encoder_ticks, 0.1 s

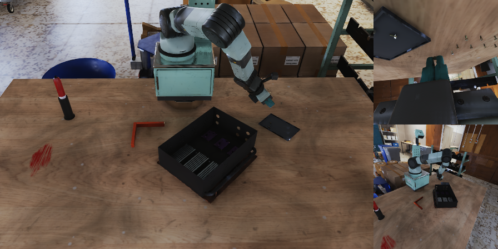R joints -21 66 38 132 -9 -26 115, 130 377 65, -20 61 -76, -95 -32 -1, 5. Camera 1176 1 897, -74 1 -67, 1 100 0
1807,2796,2483,3546,1946,1757,3355,5

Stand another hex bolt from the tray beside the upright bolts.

1759,2740,2468,3527,1959,1865,3333,5
